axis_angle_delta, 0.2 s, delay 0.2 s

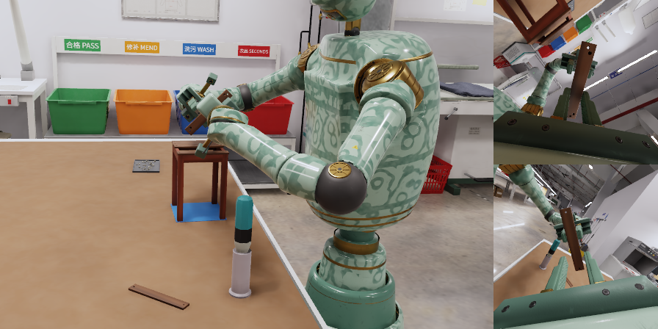R 441 -48 323, 0 100 0, 70 0 71, 32. L 416 11 346, 0 -100 0, 71 0 70, 21. Base. Camera 603 1286 588, -20 -94 -28, -98 20 5

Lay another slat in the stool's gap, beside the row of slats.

right position: -0.2 3.0 0.0; rotation: -0.20 0.98 0.00 0.5
left position: 0.0 0.0 0.0; gripper: 1.5
base: 0.0 0.0 0.0
